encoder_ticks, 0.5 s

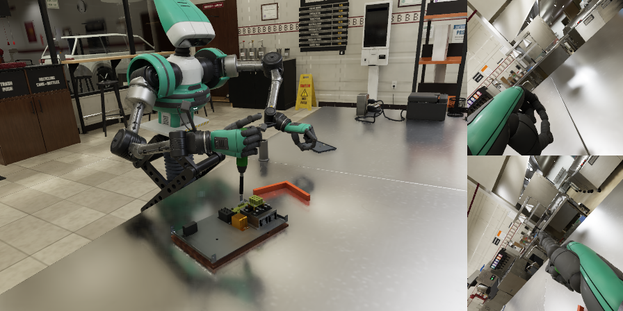R joints 24 43 10 83 116 -45 23, 618 -375 255, 37 93 5, 93 -37 -2, 0, tips 66 95 80, 22 43 75, 5 41 74, -12 39 73, -29 45 75. L joints 104 24 -126 99 8 -62 113, 623 41 63, 51 1 -86, -86 12 -50, 0, tips 18 -39 106, 19 -51 108, 7 -45 65, -10 -42 58, -21 -41 53. Torso joints 208. Base. Camera 1033 -1159 484, -51 80 -32, 85 52 -6
2320,2542,2161,2987,3370,1534,2310,0,66,95,80,22,43,75,5,41,74,-12,39,73,-29,45,75,3226,2325,619,3179,2134,1343,3337,0,18,-39,106,19,-51,108,7,-45,65,-10,-42,58,-21,-41,53,208,0,0,2048

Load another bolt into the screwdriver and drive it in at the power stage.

2402,2552,1989,3049,3322,1527,2505,0,64,95,80,22,44,72,5,42,70,-12,41,71,-29,45,74,3207,2293,609,3187,1977,1466,3134,0,18,-41,105,20,-47,105,7,-44,66,-11,-42,58,-21,-40,53,210,0,0,2048
